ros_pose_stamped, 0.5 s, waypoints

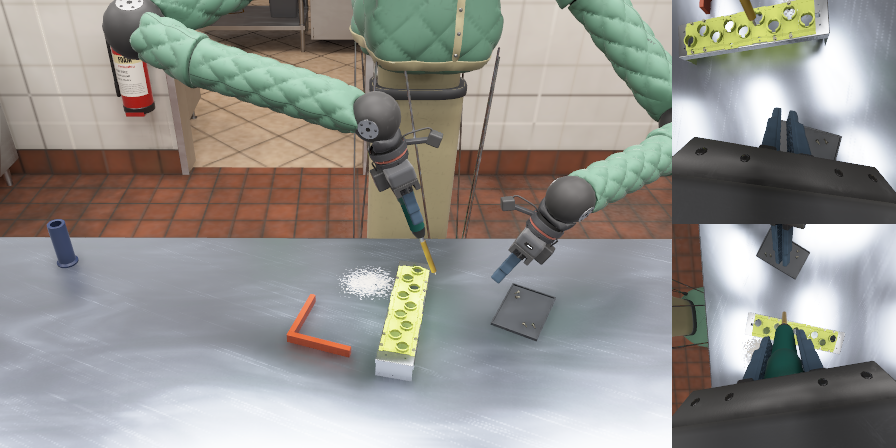R 652 -91 250, 1 37 -93, 98 20 9, 34. L 651 96 99, 0 -50 -86, -85 45 -27, 9. Base. Camera 1617 -223 877, -83 -1 -56, -1 100 0
right_pose: {position: {x: 0.6517, y: -0.0905, z: 0.2503}, orientation: {x: -0.615, y: -0.766, z: -0.151, w: 0.115}}
right_gripper: {position: 0.0341}
left_pose: {position: {x: 0.6514, y: 0.0959, z: 0.0994}, orientation: {x: 0.474, y: -0.841, z: 0.228, w: 0.126}}
left_gripper: {position: 0.0095}
base: {forward: 0.0000, left: 0.0000, turn_left: 0.000}

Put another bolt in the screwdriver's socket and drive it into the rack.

right_pose: {position: {x: 0.6258, y: -0.1034, z: 0.2296}, orientation: {x: -0.697, y: -0.716, z: -0.022, w: 0.019}}
right_gripper: {position: 0.0000}
left_pose: {position: {x: 0.6321, y: 0.1179, z: 0.0806}, orientation: {x: 0.154, y: -0.972, z: 0.174, w: 0.025}}
left_gripper: {position: 0.0098}
